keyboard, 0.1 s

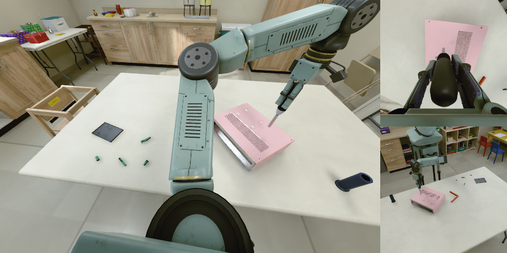R 364 294 389, 0 100 0, -83 0 -55, 32. Base. Camera 576, 0 75 66, 100 0 0

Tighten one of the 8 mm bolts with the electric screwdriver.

> a15 f3 w12 x32
